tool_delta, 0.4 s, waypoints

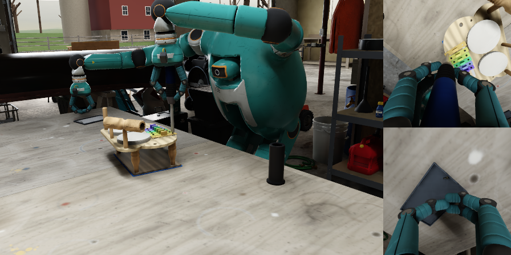R -511 345 1549, -1 100 0, -100 -1 -4, 0, tips 0 -5 128, 12 4 129, -12 4 130. L -66 174 999, 4 100 3, -99 3 13, 17, tips 0 18 145, 12 -18 146, -12 -14 147. Base. Camera 383, -1 26 96, 100 3 0

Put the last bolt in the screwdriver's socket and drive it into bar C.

R500500499t500501499i500500500m500499499 L500503500500500500485t500474486i500527487m500514495 B500500500
